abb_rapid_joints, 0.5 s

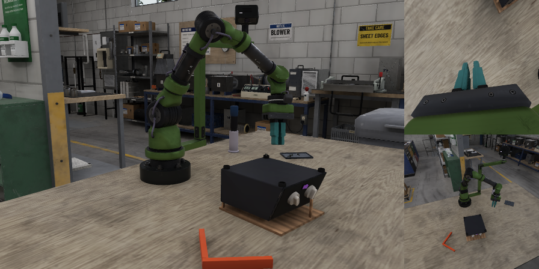R joints -2 29 59 110 -63 78 -91, 282 248 121, 14 -19 -97, -52 -85 9, 12. Camera 821 -805 378, -62 76 -20, 77 64 0
MoveAbsJ [-1.6,29.2,58.9,110.2,-63.2,78.0,-91.4], vmax, fine, tool0;
g_MoveTo 12.1;

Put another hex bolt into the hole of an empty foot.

MoveAbsJ [-17.7,44.2,57.9,94.3,-66.1,82.8,-99.6], vmax, fine, tool0;
